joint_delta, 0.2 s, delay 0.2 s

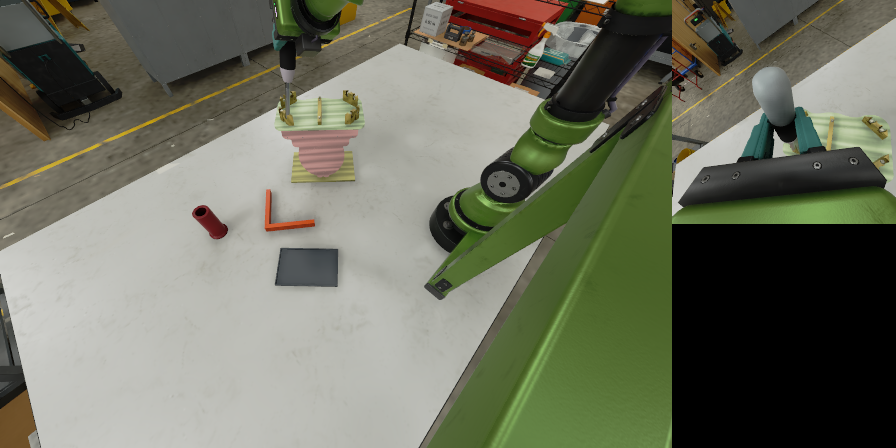R joints 8 1 42 105 -74 53 -99, 458 150 1105, 82 -18 -55, -34 -92 -21, 32. Camera 28 452 1291, 36 -36 -86, -71 -71 0

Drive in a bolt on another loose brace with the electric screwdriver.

R480523511479459553479490
